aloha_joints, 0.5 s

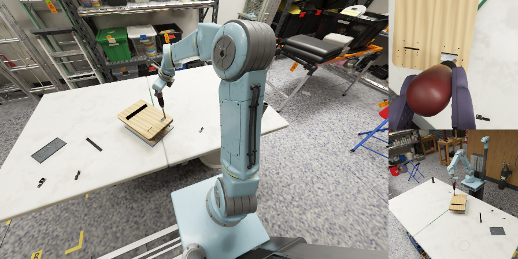R joints 13 23 27 96 1 49 115, 601 130 292, 30 39 -87, 80 -60 1, 34. Torso joints 456. Base. Camera 11 159 678, 59 -21 -78, -34 -94 0
[0.233, 0.401, 0.469, 1.677, 0.023, 0.856, 2.004, 0.48, 0.456, 0.000, 0.000, 0.000]

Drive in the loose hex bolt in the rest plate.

[0.232, 0.406, 0.468, 1.687, 0.027, 0.840, 2.005, 0.36, 0.456, 0.000, 0.000, 0.000]
